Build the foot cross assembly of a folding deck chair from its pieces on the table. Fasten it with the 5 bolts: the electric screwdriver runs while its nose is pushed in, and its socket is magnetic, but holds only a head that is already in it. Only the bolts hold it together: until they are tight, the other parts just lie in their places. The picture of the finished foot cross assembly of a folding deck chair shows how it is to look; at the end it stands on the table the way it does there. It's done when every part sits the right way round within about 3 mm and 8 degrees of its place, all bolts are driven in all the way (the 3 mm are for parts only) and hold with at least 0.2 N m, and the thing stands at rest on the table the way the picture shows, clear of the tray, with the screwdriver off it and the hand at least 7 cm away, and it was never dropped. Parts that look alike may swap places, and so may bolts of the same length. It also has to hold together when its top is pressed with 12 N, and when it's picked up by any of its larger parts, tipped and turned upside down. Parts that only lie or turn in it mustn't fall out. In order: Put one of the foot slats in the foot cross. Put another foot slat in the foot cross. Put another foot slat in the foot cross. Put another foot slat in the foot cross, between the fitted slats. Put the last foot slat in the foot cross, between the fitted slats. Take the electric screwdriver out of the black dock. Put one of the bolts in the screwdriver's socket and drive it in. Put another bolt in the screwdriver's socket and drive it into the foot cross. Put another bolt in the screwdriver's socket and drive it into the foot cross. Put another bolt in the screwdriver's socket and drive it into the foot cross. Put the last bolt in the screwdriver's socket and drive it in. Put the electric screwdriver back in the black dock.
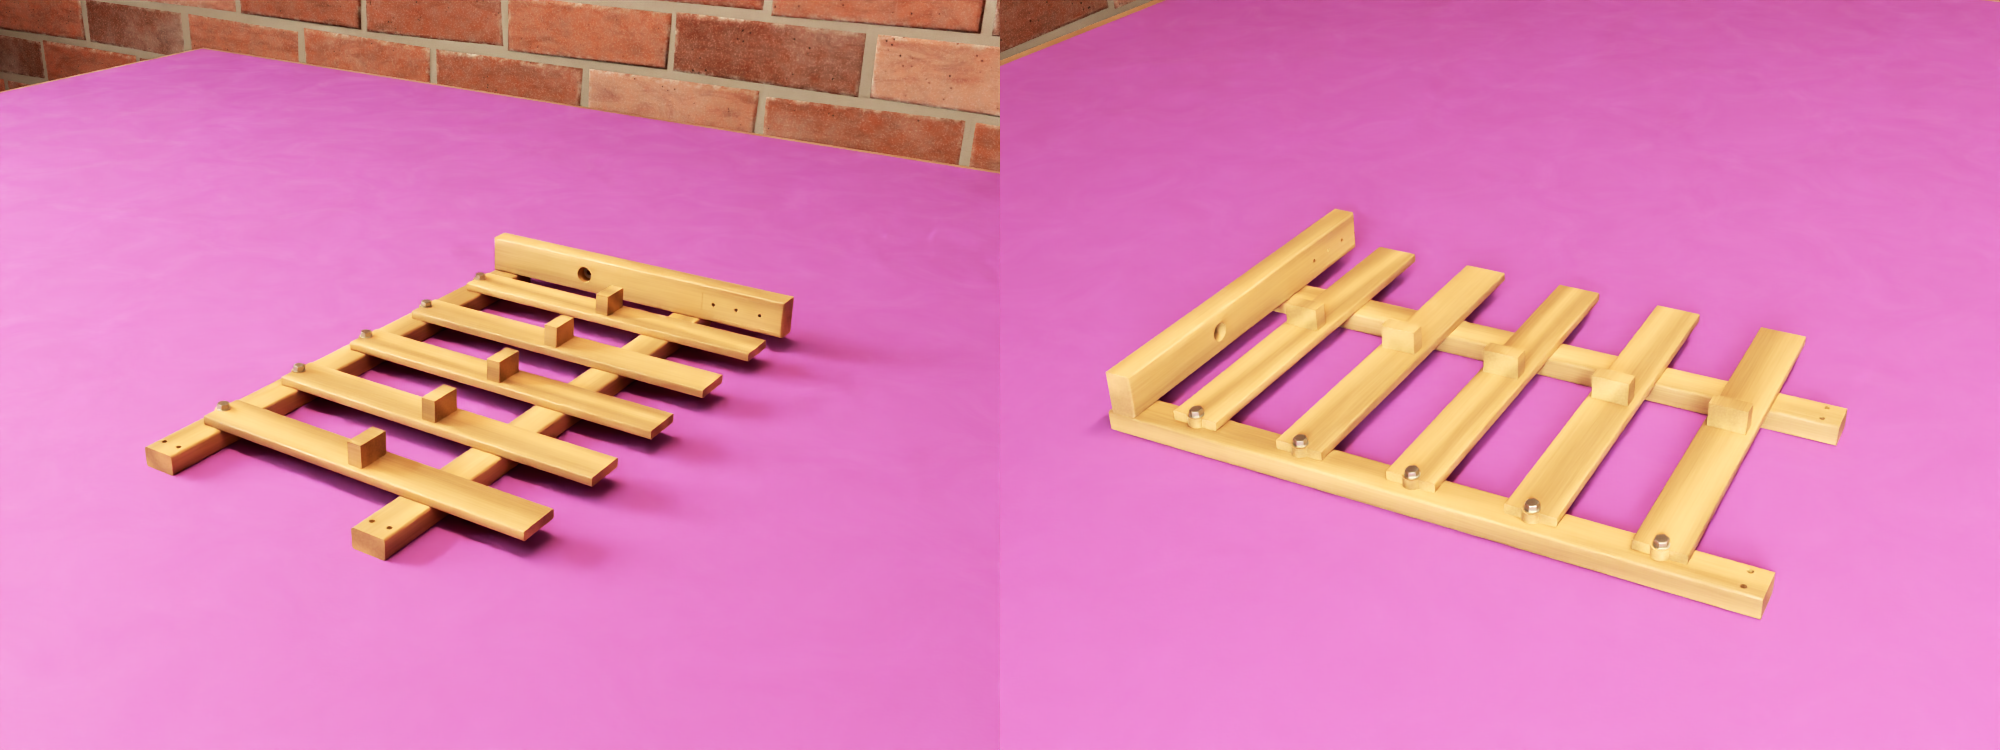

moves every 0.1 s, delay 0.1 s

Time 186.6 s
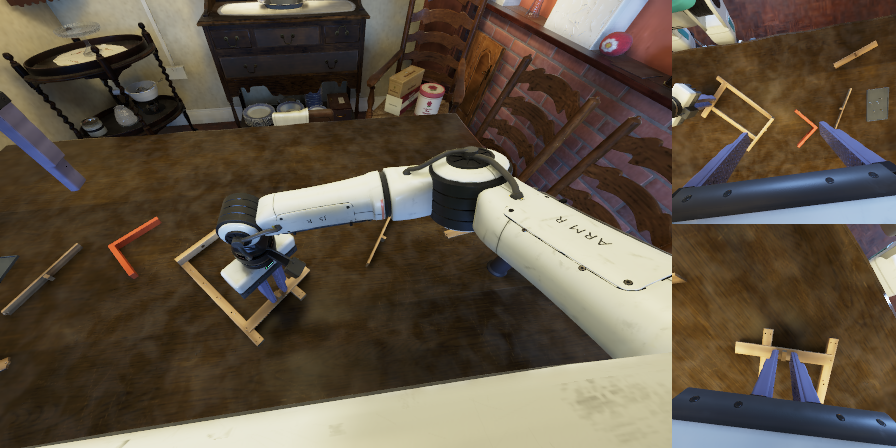C553 R468635305500600503436502423022e539554305 L387564315503600498401502486128e376493241 E493553

R519469506500507500500
R532475510500512500500
R541483512500515500500
R544488513499517500506
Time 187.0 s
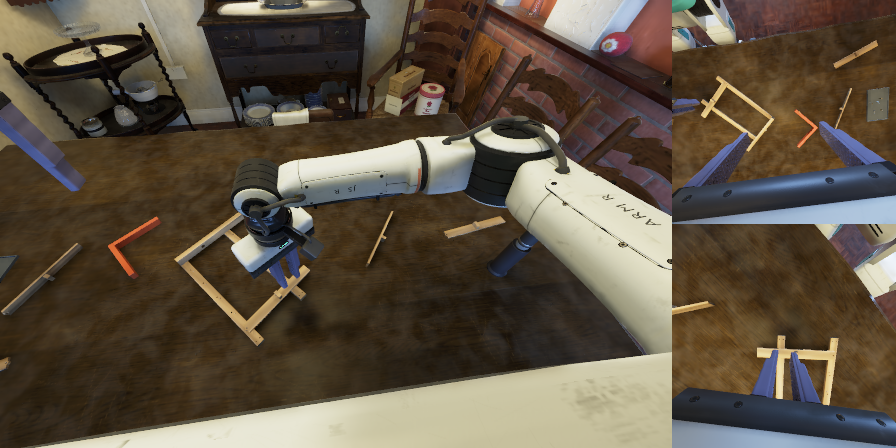C553 R478622308500600504426502433025e549547308 L387564315503600498401502486128e376494241 E493553

R545490513499517500500
R545490513500516499497
R545490513500516499500
R545489514499517499500
